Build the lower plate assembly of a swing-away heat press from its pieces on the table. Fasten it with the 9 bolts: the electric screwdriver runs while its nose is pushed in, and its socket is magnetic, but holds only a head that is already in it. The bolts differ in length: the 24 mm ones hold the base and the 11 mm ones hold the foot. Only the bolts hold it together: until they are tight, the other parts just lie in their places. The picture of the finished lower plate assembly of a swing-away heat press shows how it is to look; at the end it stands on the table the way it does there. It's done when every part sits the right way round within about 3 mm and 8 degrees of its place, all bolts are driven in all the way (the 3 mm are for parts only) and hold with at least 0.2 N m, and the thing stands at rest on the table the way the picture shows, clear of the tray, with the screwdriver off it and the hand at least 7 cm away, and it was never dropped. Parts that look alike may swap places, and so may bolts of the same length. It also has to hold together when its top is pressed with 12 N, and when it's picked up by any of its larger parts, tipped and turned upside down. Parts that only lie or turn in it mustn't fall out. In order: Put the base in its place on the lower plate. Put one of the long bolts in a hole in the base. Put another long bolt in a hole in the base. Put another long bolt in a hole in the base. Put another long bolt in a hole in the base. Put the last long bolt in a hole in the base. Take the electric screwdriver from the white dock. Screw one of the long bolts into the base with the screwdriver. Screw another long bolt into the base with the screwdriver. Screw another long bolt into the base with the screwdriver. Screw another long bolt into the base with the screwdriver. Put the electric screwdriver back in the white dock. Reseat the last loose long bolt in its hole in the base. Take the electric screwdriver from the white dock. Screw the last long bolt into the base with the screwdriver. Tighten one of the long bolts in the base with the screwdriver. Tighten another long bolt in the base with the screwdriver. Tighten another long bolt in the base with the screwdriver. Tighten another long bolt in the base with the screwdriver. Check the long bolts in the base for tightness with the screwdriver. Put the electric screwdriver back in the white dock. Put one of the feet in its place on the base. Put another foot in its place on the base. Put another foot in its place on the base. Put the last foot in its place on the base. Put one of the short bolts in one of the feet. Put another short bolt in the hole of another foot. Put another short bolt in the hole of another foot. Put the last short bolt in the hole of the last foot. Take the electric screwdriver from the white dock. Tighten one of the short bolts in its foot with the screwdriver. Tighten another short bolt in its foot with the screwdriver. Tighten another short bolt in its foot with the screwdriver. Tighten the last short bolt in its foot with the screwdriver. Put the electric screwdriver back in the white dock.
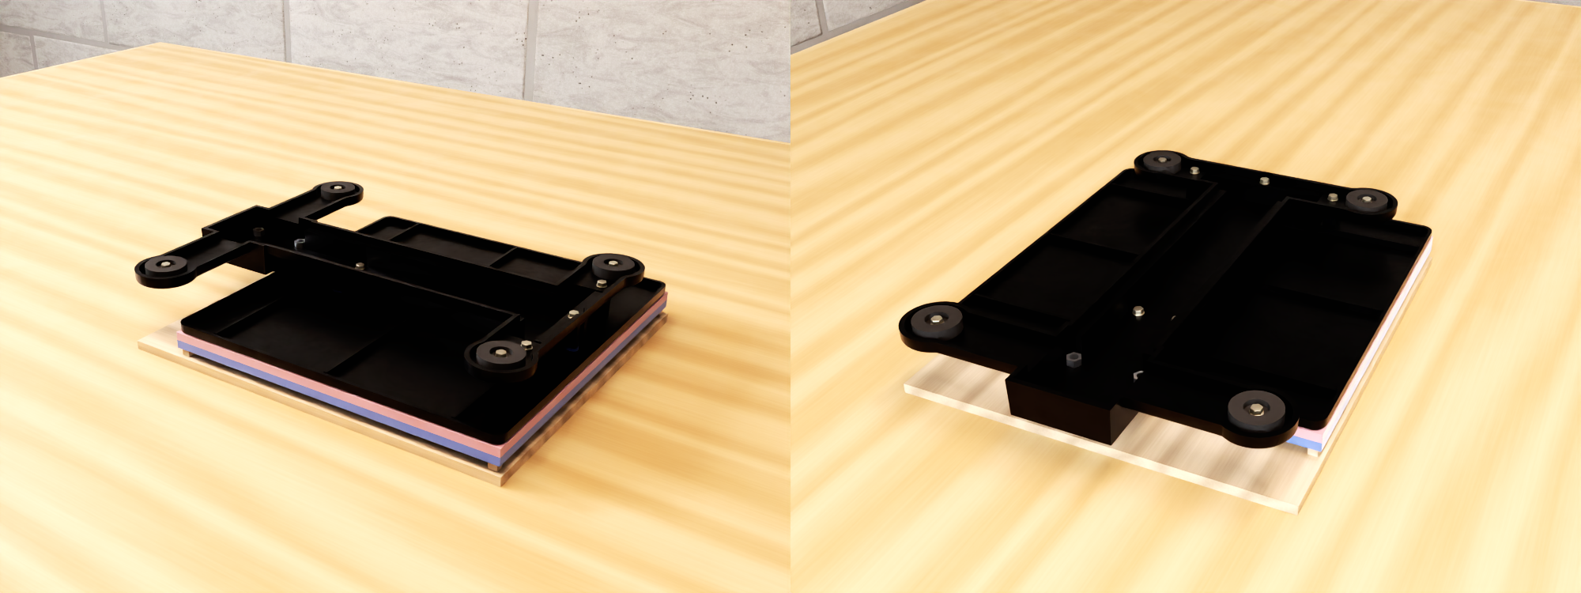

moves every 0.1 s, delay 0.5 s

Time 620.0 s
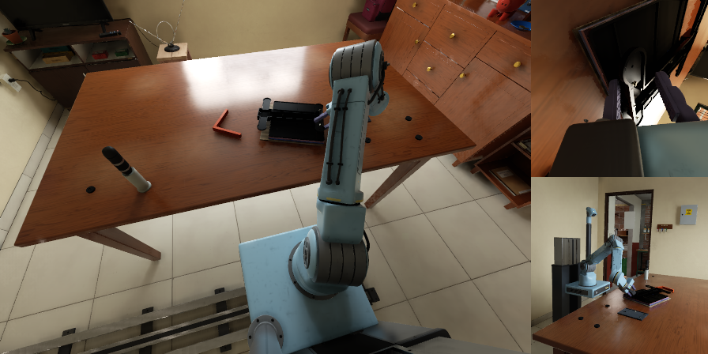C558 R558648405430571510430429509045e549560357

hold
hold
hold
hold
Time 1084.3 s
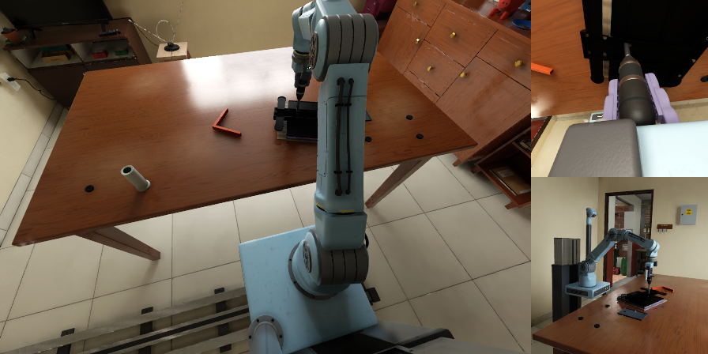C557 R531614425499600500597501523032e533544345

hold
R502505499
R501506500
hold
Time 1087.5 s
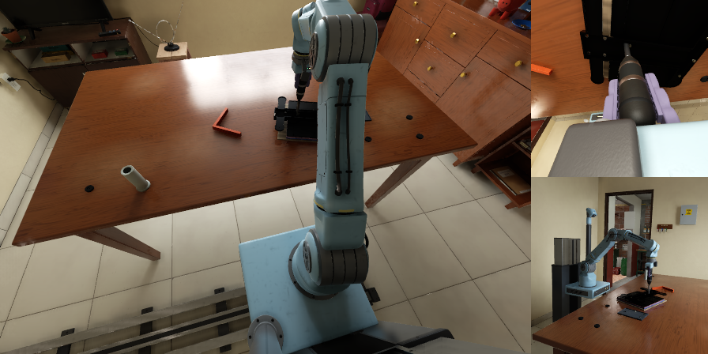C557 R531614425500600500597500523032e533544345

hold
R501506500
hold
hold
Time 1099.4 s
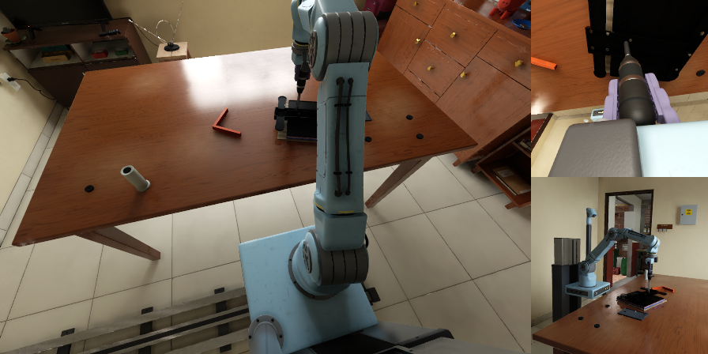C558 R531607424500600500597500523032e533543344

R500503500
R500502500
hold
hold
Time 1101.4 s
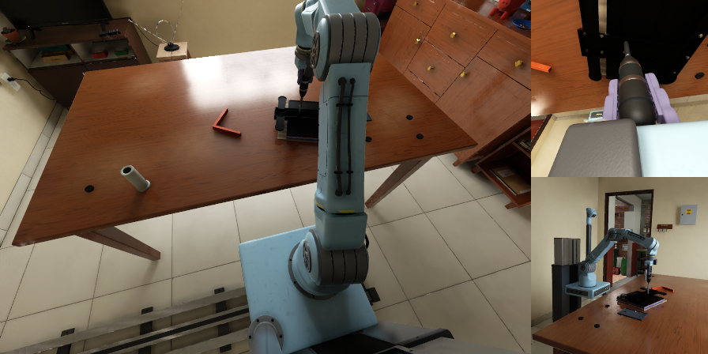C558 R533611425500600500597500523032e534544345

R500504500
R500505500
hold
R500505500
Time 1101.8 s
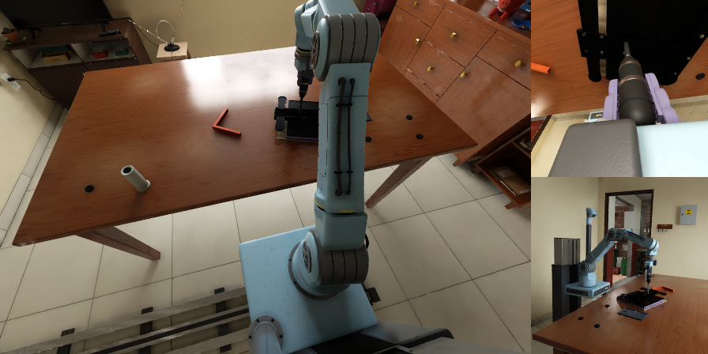C557 R533612425500600500597500523032e534544345

hold
hold
R500505500
hold
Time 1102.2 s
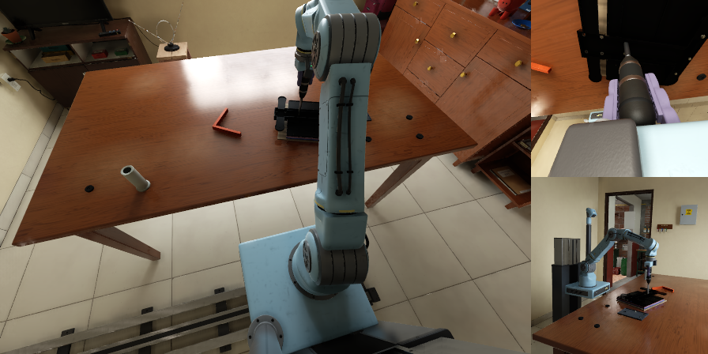C557 R533612425500600500597500523032e534544345

hold
R501505500
hold
R499506501
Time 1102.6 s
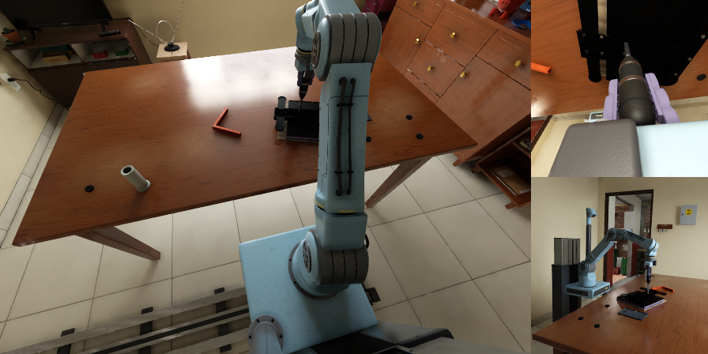C557 R533612425500600500597500523032e534544345

hold
hold
hold
R500506500
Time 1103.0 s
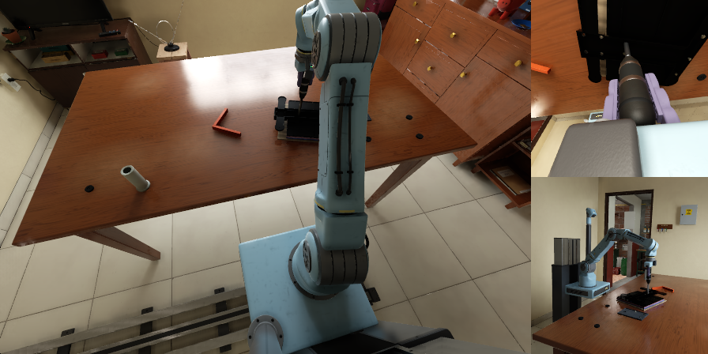C557 R533612424501600500597499523032e534544345

hold
R500505500
hold
hold
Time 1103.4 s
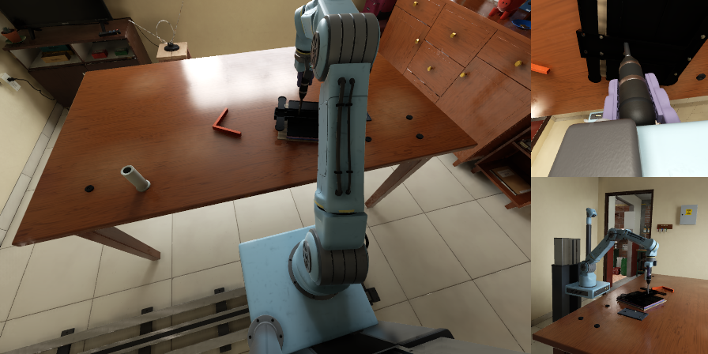C557 R533613425501600500597500523032e534544345

R501506500
hold
hold
hold
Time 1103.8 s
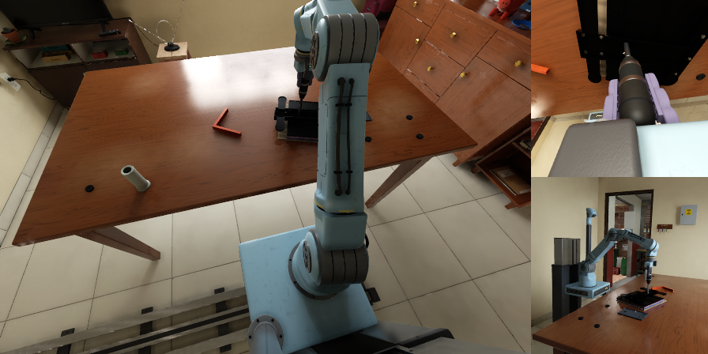C557 R533613425500600500597500523032e534544345

hold
hold
hold
R500506500
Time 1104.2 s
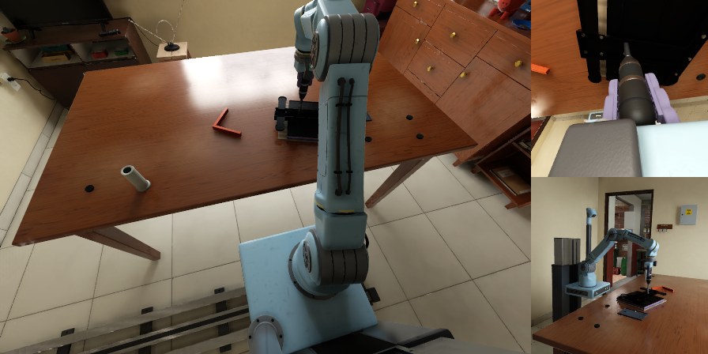C557 R533613425499600500597501523032e534544345

hold
R500505500
hold
hold
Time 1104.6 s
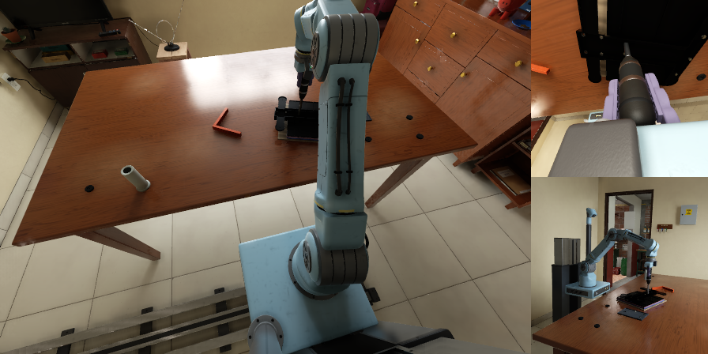C557 R533613425500600500597500523032e534544345

R500506500
hold
hold
hold
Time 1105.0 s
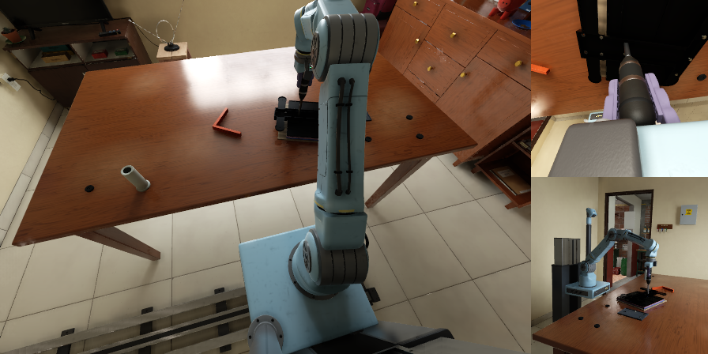C557 R533613425500600500597500523032e534544345

hold
hold
R501506500
hold
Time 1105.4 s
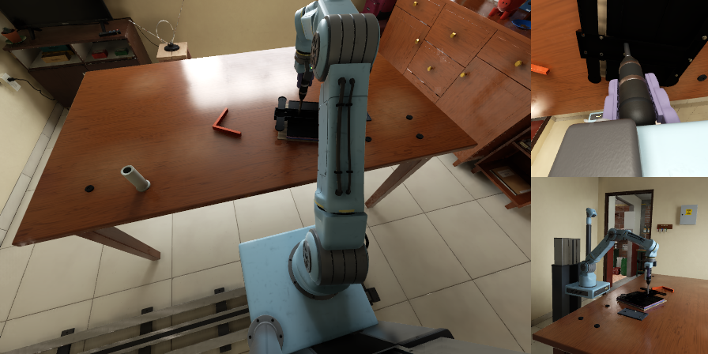C557 R533614425500600500597500523032e534544345

hold
hold
hold
hold
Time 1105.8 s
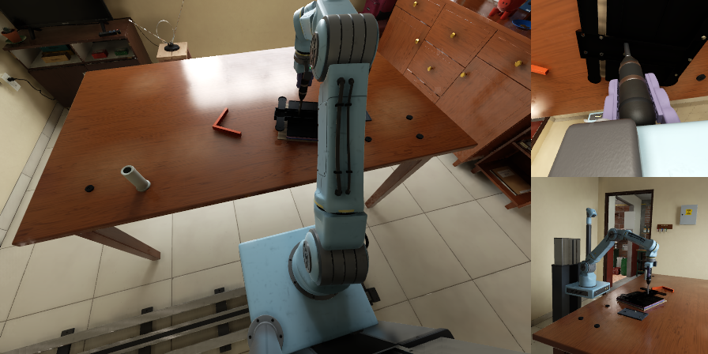C557 R533614425501600500597499523032e533544345

hold
hold
hold
R500502500
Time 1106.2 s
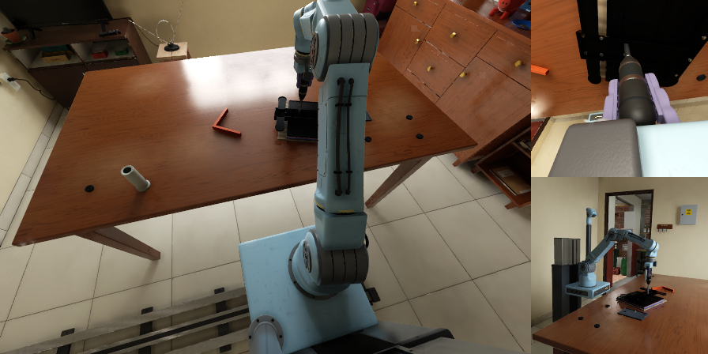C557 R533614425500600500597500523032e534544345

R500498500
R500494500
R500490500
R500482499
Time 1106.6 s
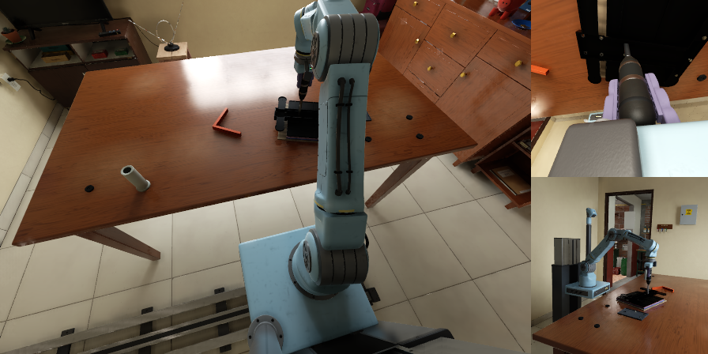C557 R533614425500600500597500523032e534544345

R500478498
R499483492
R498492484
R498501485
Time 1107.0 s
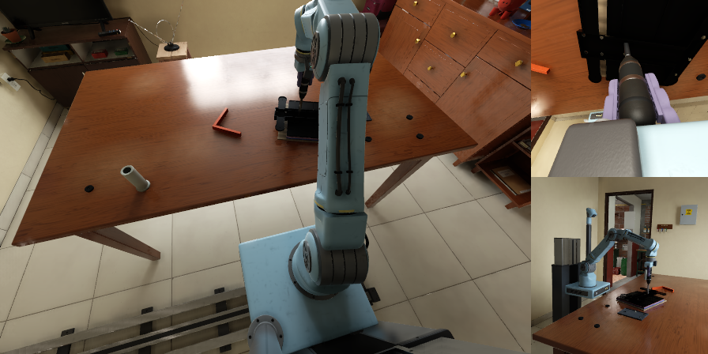C558 R533611424500600500597500523032e534544344

R499506493
R500506498
R500502499
R500500500
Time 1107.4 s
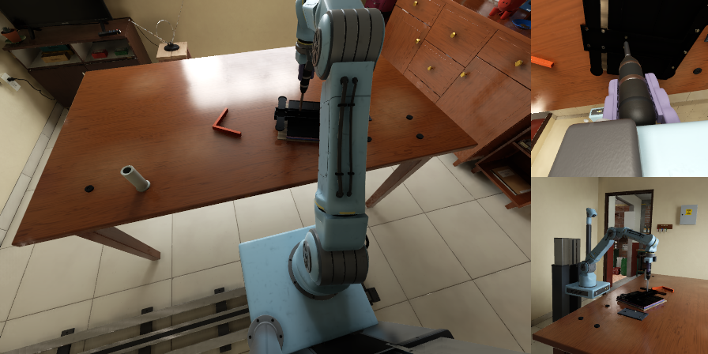C557 R532605420500600500597500523032e534540341

hold
hold
hold
hold
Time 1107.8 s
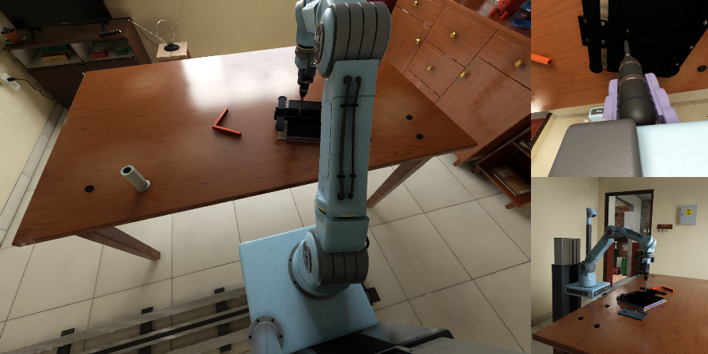C558 R532607419500600500597500523032e534539339

hold
hold
hold
hold
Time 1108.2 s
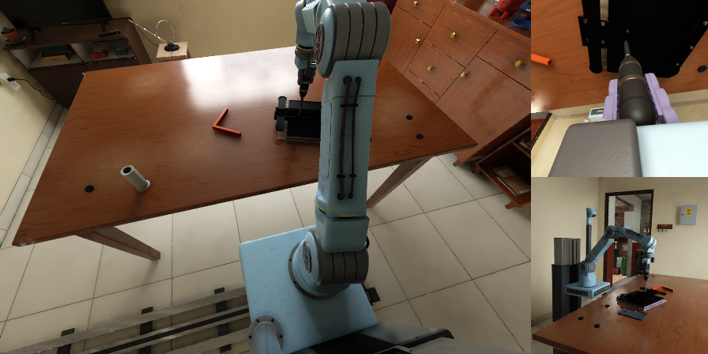C558 R532607419500600500597500523032e533539339

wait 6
R501501499
R501503498
R501504499
R501505499
R500504500
R500502500
hold
hold
hold
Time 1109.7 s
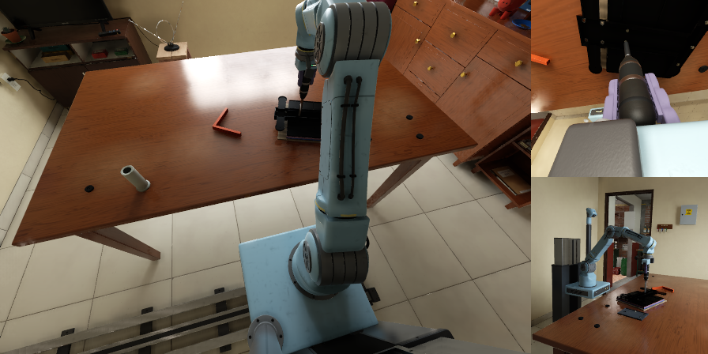C558 R533609419500600500597500523032e534539339

hold
hold
hold
hold
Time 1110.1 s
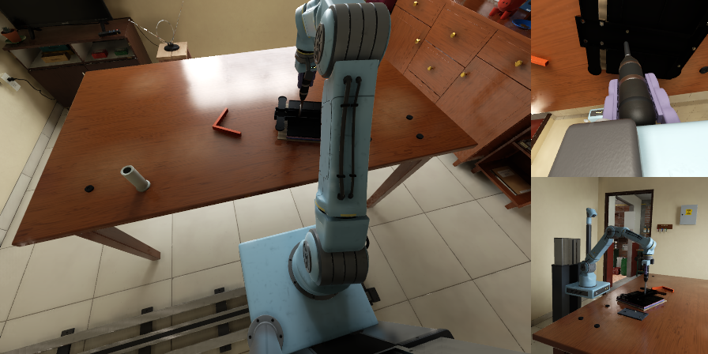C558 R533610419500600500597500523032e534539340

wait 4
R500500499
R500502499
R500504500
R500505500
R500506499
hold
R500504500
R500504500
R500505500
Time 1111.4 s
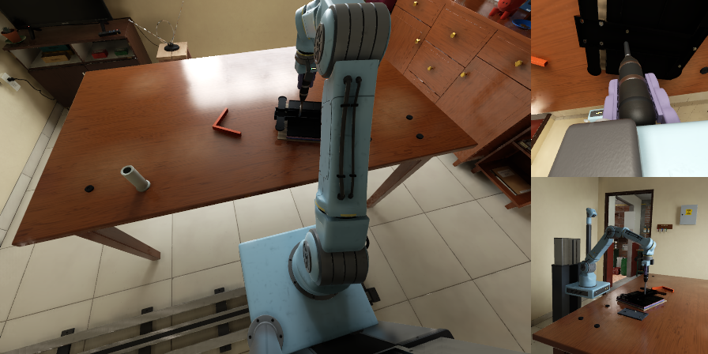C557 R533611419500600500597500523032e534539340

hold
R500504500
R500505500
hold
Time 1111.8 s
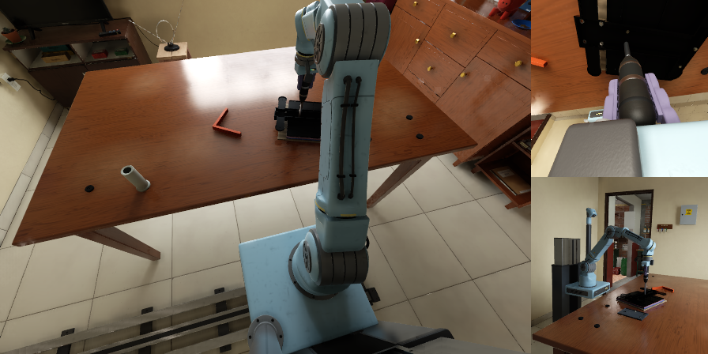C558 R533612419500600500597500523032e534539340

R501505500
hold
R500505500
hold
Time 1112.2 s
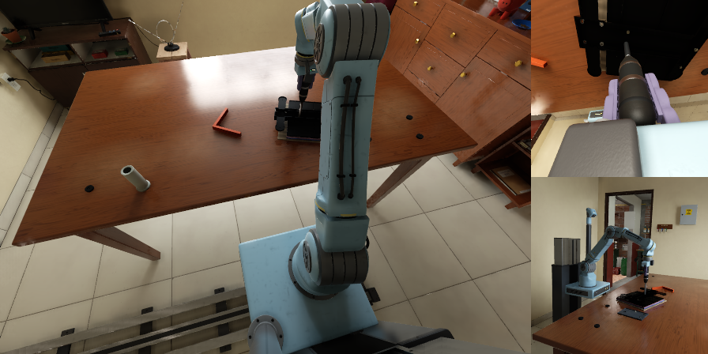C557 R532613419500600500597500523032e534539340

R500505500
hold
R501505500
hold
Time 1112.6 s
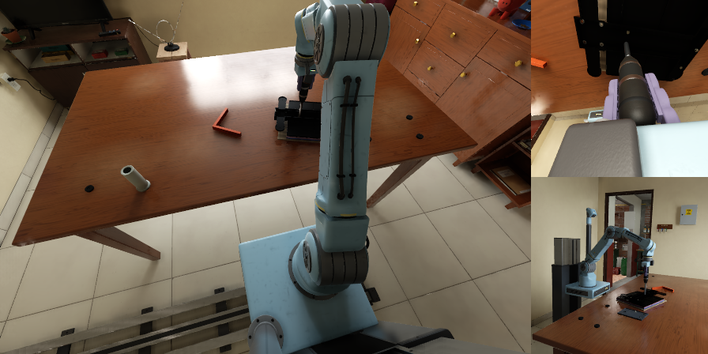C557 R533613419500600500597500523032e534539340

R500505500
R500506500
hold
hold
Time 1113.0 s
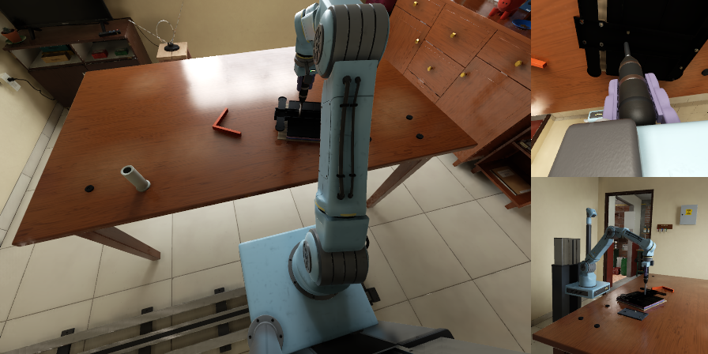C557 R532613419500600500597500523032e534539340

hold
hold
hold
hold
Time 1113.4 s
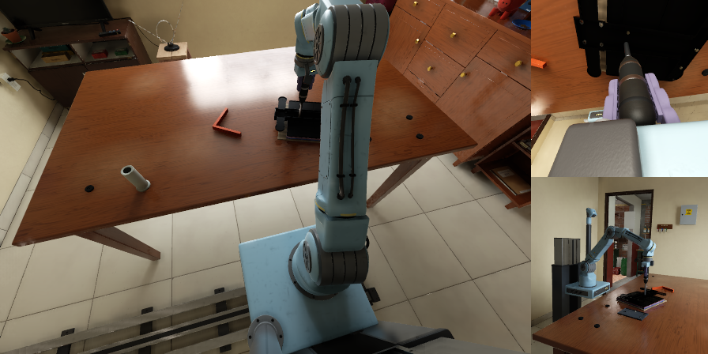C557 R532614419500600500597500523032e534540340

R500506500
hold
hold
hold
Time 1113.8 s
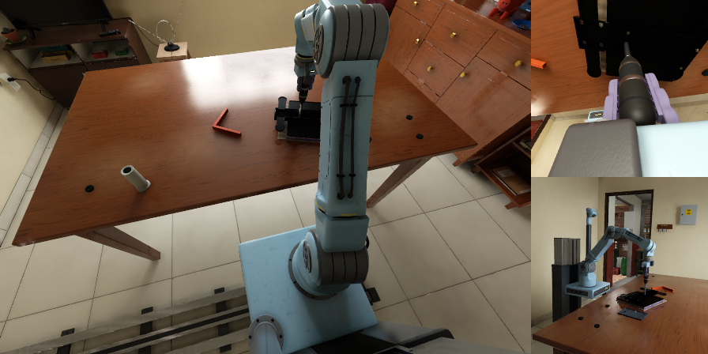C557 R532614419500600500597500523032e534540340

hold
hold
hold
R501506500
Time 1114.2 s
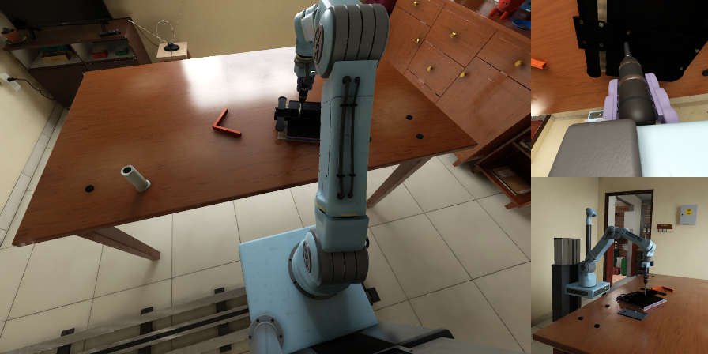C557 R532614419500600500597500523032e534540340

hold
hold
hold
hold
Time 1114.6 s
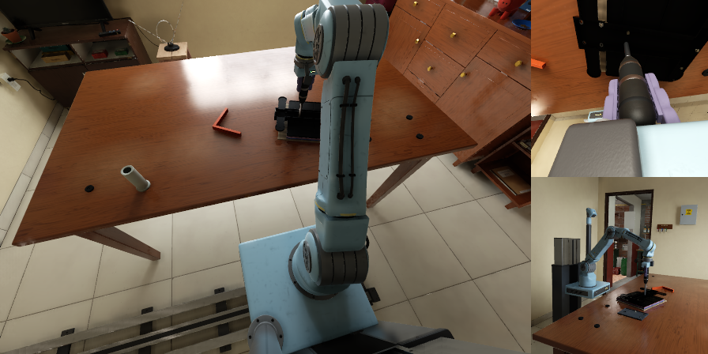C557 R532614419500600500597500523032e534540340

hold
R500506500
hold
hold
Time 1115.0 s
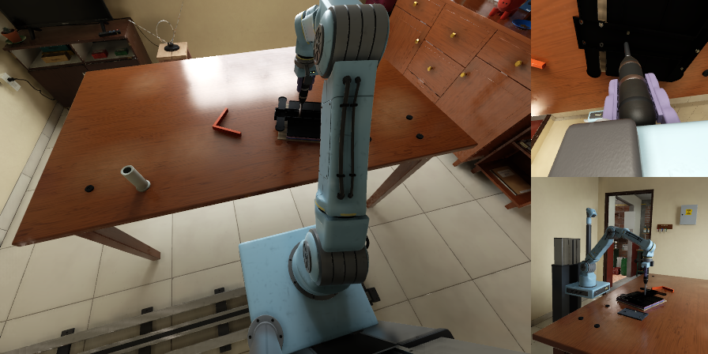C557 R533614419500600500597500523032e534540340

hold
R501506500499501500500
hold
hold
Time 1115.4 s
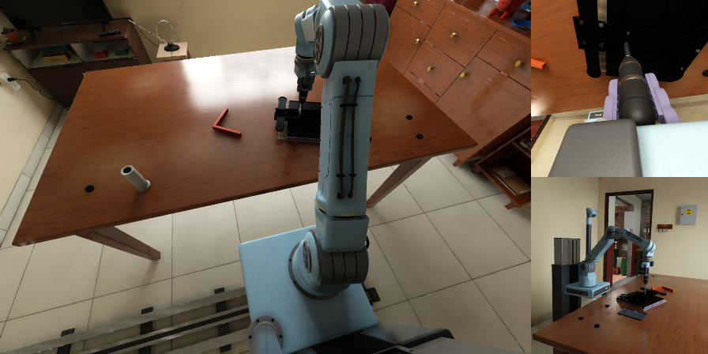C557 R532614419500600500597500523032e534540341

hold
R500505500
R500502500
R500497500
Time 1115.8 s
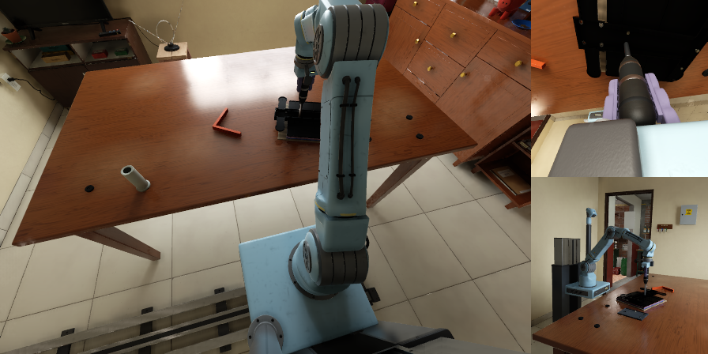C557 R533614419500600500597500523032e534540341

R501491499
R501486499
R504477499
R510477499
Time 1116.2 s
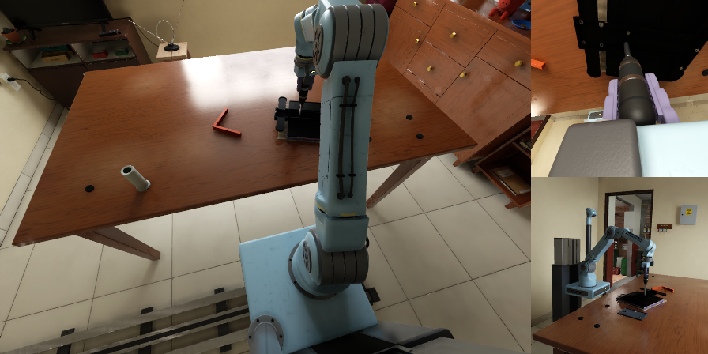C557 R532614419501600500597500523032e533540340

R526485499
R540494499
R549500499
R549500499
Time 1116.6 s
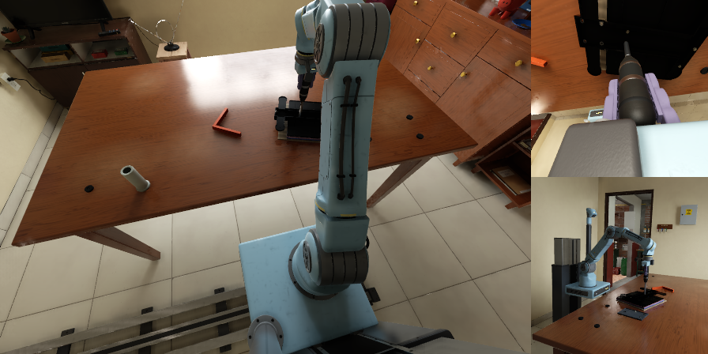C558 R533609418500600500597500523032e534538339

R549499499
R548499498
R543500498
R534501498
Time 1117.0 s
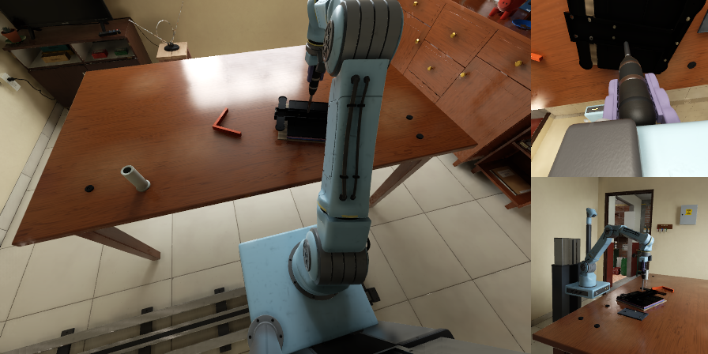C558 R546604418500600499597500523032e540538338

R519504500
R508506500
R501505500
hold
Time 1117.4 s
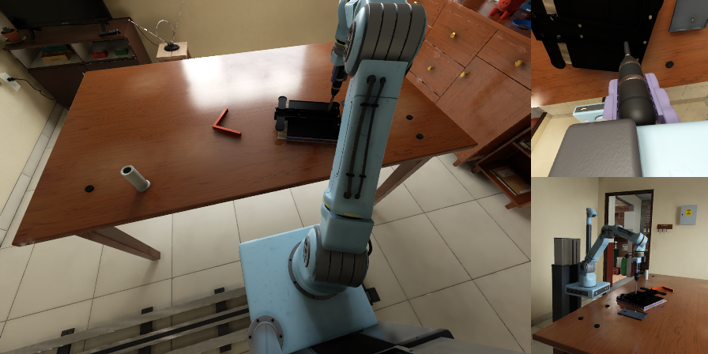C558 R569604417500600499597500523032e550540339

hold
R500499500
hold
hold
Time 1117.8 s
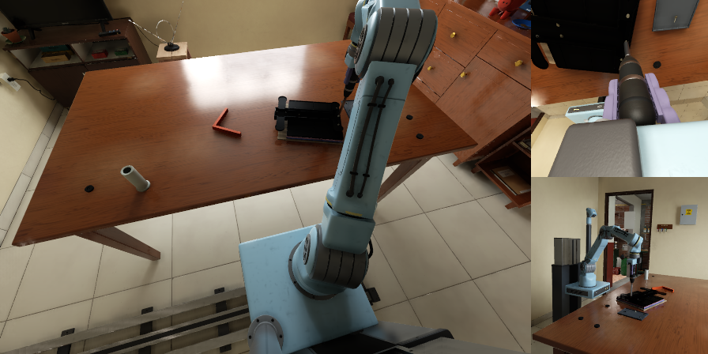C558 R574607417500600499597500523032e552541340

hold
hold
hold
hold
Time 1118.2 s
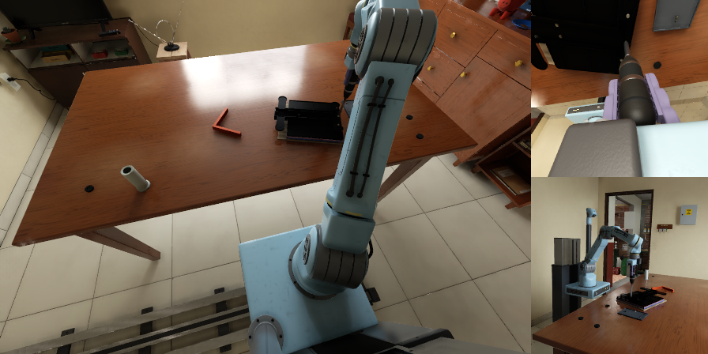C558 R574607417500600499597500523032e552541340

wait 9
R500501500
R500504500
R500505500
R500505500
R500506499
hold
R500504500
R501504500
hold
